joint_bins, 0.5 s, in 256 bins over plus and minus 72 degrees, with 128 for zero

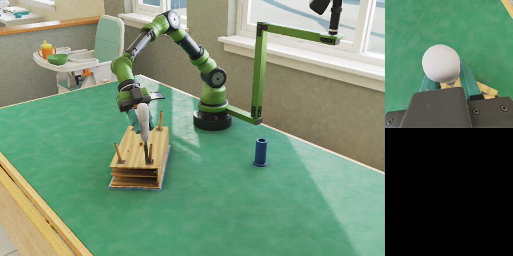R joints 18 36 39 84 9 60 -98, 499 215 207, 12 70 -70, 98 -17 -1, 33. Camera 1105 1139 717, -59 -68 -42, -76 66 0

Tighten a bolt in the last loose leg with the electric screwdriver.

128 129 128 129 129 126 127 0
